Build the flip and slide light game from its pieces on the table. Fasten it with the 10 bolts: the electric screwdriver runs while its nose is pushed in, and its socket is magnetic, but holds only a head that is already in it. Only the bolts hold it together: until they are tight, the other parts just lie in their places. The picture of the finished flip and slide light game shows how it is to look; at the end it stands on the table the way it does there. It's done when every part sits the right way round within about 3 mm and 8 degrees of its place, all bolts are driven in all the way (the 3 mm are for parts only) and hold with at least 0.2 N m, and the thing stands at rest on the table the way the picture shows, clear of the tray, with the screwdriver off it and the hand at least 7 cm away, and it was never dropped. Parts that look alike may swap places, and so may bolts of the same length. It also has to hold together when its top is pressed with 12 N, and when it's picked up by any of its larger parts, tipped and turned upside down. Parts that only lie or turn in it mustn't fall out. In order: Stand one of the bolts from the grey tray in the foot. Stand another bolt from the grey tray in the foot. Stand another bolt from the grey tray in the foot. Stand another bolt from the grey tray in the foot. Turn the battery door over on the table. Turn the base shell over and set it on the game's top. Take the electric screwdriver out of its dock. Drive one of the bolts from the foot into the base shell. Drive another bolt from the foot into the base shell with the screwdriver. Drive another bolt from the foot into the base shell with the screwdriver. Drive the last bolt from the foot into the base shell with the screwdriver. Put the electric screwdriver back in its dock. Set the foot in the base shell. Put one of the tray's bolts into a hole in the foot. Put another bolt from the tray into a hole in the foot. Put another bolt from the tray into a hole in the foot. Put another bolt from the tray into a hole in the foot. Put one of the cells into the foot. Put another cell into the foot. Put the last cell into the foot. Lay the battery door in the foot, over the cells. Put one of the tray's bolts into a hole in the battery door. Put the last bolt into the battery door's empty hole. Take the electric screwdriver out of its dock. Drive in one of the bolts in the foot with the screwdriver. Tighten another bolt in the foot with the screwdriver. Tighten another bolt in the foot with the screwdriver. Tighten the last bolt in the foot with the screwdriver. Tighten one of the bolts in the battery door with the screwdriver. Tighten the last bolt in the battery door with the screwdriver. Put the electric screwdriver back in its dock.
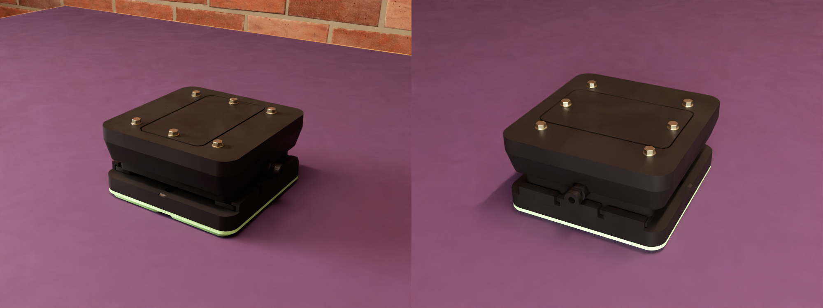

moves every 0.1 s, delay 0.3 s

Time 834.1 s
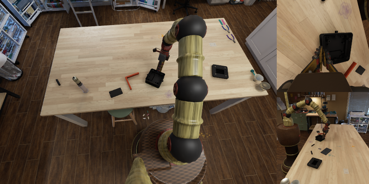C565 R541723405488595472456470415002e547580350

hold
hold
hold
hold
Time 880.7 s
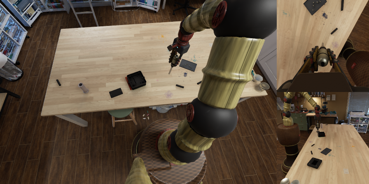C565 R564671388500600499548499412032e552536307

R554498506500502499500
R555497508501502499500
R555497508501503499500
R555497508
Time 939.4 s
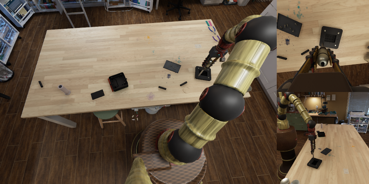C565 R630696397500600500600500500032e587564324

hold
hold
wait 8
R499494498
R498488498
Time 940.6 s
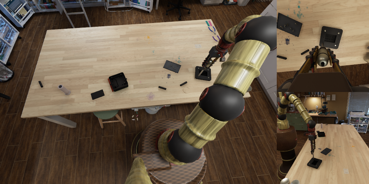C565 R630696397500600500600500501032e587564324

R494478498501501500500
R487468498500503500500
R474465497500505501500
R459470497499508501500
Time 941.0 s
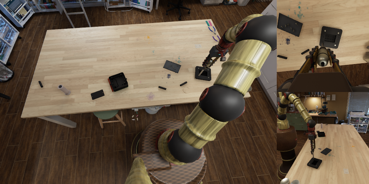C565 R630692397501600500600499501032e585561323

R450480498500510500500
R445486499500510500500
R444492498500511501500
R444494498500511501500
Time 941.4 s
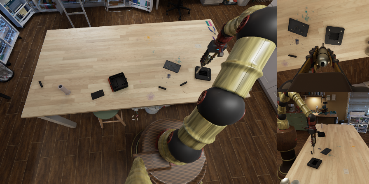C565 R615681397501600501600499490032e576552318

R445496497499511501500
R445495498500511501500
R446496498500511501500
R445497498500511500500
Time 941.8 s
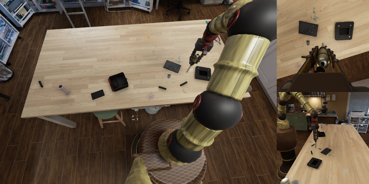C565 R593679396501600500597499475032e565547316

R445498498500511500500
R445497499500511501500
R445497498500511501500
R444498498500511501500
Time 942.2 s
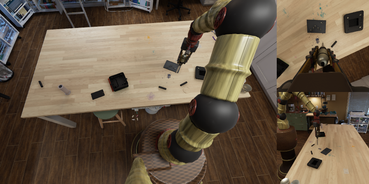C565 R571679396502600500592498460032e555544315

R444499498500511501500
R446498499500511501500
R447497498500511501500
R447497498500511501500
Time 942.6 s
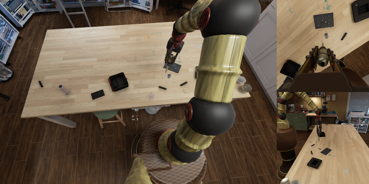C565 R548679396502600500584499446032e545543314

R446497498500510501500
R446498499500510501500
R446499499500511501500
R446499498500511501500
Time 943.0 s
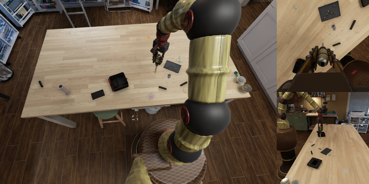C565 R526679396502600500575498434032e536543314

R446498498501511501500
R446497497501511501500
R446497496500511501500
R446497496500511501500
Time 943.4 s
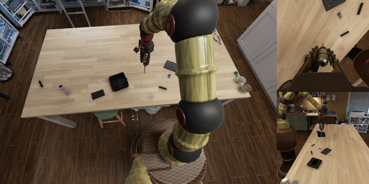C565 R504679395502600500564499423032e526545314

R447497498500511501500
R449497499500511501500
R453497499500510501500
R458499499501509501500
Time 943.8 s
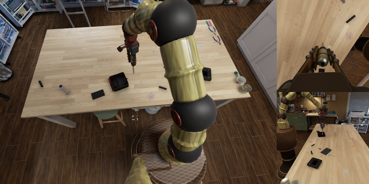C565 R481679395502600500550499414032e516548316

R472501499501506501500
R487501499
R498501499
R500501498500500500500
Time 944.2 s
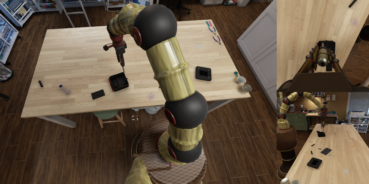C565 R465680395502600500539499408032e508552317

R500500498
R499500498
R500499499
hold
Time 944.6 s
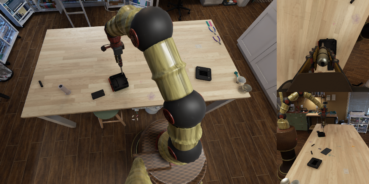C565 R463681394502600500539499408032e506553317

hold
hold
hold
hold
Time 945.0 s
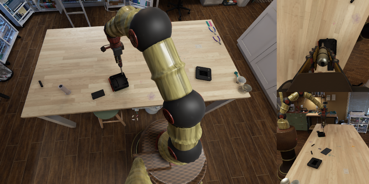C565 R463682394502600500539499408032e507553317

hold
hold
hold
hold
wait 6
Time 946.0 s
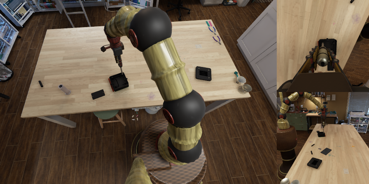C565 R463682394502600500539499408032e507553317

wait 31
R502501499
R502505499
R502510500
R502513500
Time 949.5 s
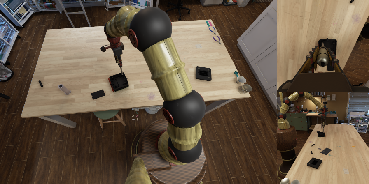C565 R463682394502600500539499408032e507553317

R502513499
R501509499
R501503499
hold
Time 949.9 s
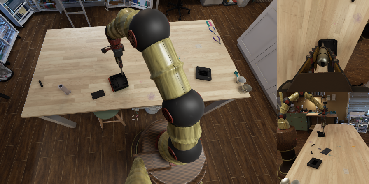C565 R463686395502600500539499408032e506555319

hold
hold
hold
hold
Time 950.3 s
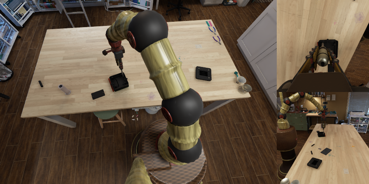C565 R463690394502600500539499408032e505557320

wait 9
R501498499
R501500499
R501501499
R501500499
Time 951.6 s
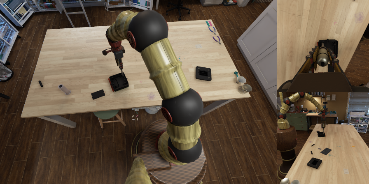C565 R463690394502600500539499408032e505557320

hold
R500498498
hold
R501498498
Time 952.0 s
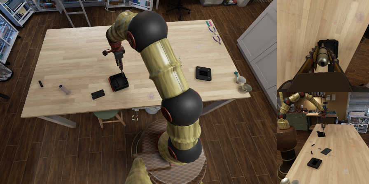C565 R463691394502600500539499408032e505557320

hold
hold
hold
hold
hold
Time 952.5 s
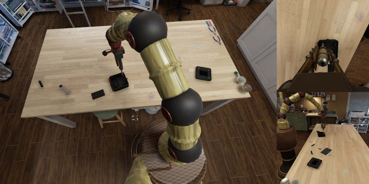C565 R463691394502600500539499408032e505557320

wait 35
R502498499
R502499500
R502499500500501500500
hold
R501499498
hold
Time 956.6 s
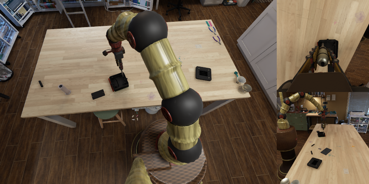C565 R463691395501600500539499408032e505557321

R502499498
hold
R503499499
R503499499
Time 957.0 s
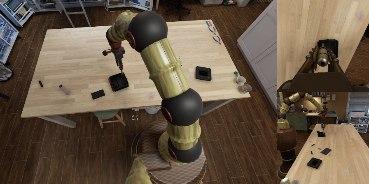C565 R463691394502600500538500408032e505557321

hold
R502499500
R501499500
hold
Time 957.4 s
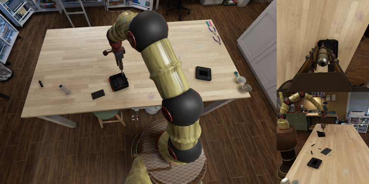C565 R464691394501600500538500408032e505557321

R500499499
R500499498
hold
hold
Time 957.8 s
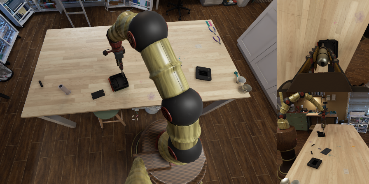C565 R464691395501600500538499408032e505557321

hold
hold
R502499499
hold
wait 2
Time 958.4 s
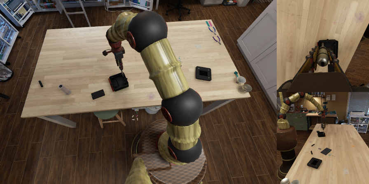C565 R463691394502600500538499408032e505557321

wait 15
R501500499
hold
R501502499
R501503499
R501504499
R501504499
R501501499
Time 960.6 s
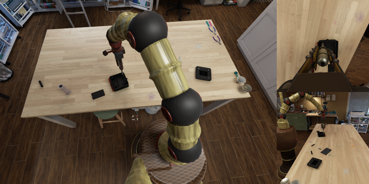C565 R463691395502600500538499408032e505557321

R501497498
hold
hold
hold
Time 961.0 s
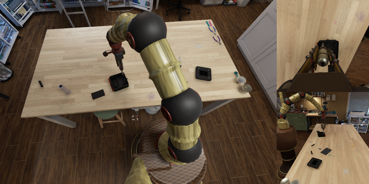C565 R463693395502600500538499408032e505558321

hold
hold
hold
hold
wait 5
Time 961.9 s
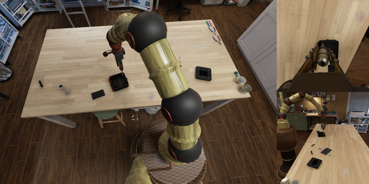C565 R464693394502600500538500408032e505558321

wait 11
R501498499
R501500499
R502503498
R502505497
R502507497
R501506497
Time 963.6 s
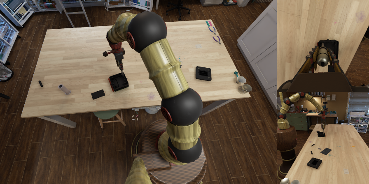C565 R463693394502600500538499408032e504558321

R501507497
hold
hold
R502506497
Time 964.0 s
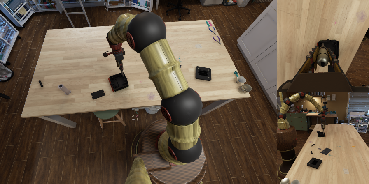C565 R463694395502600501538500408032e504559322

hold
R502506497
hold
R503507497
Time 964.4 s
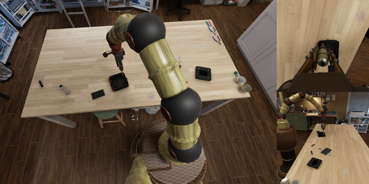C565 R463694395502600501538500408032e504559322

hold
hold
hold
hold
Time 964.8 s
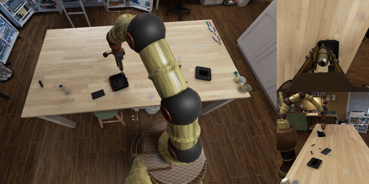C565 R463694395502600501538500408032e504559322

R502507497
hold
R502508496
hold
